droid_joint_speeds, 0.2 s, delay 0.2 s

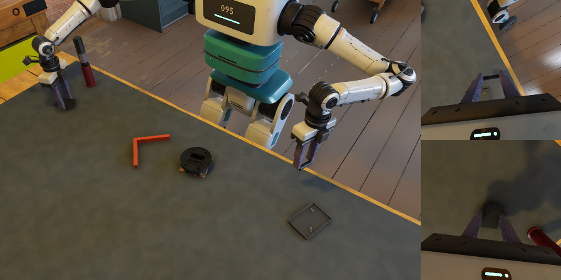R joints 88 52 -121 47 -67 66 54, 524 -536 16, 0 0 -100, -89 -45 0, 48. L joints -30 69 30 130 -106 99 -82, 290 412 100, 2 0 -100, -94 33 -2, 47. Torso joints 345. Base. Camera 1030 609 930, -55 -42 -72, -61 79 0

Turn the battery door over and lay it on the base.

[0.04, 0.01, -0.01, 0.03, -0.01, 0.02, 0.01, 0.70, 1.35, 0.08, -1.41, 0.18, -0.10, -0.01, 1.59, 0.71, -0.014, 0.000, 0.000, 0.00]
